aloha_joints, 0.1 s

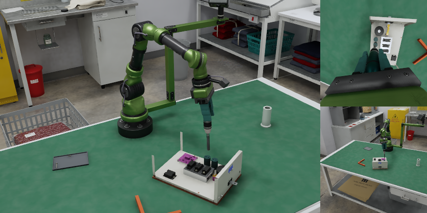R joints -15 16 -3 88 -15 79 126, 438 120 247, 14 14 -98, 66 -75 -2, 31. Camera 1417 -569 905, -79 40 -46, 47 88 -4
[-0.258, 0.273, -0.054, 1.536, -0.258, 1.387, 2.197, 0.33]

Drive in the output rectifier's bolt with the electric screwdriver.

[-0.189, 0.318, -0.097, 1.479, -0.274, 1.434, 2.130, 0.22]
